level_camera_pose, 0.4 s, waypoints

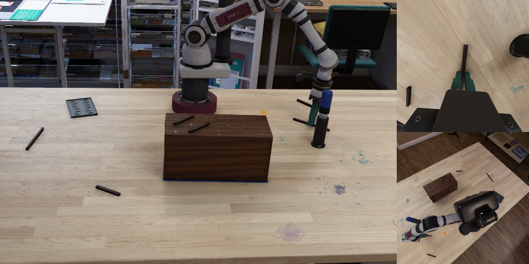R 446 793 1571, -7 100 5, -58 0 -82, 9. Camera 808, 2 48 88, 100 -4 0
R611698643493600505442500418009

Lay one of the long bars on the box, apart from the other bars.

R611697643493600505442500418000
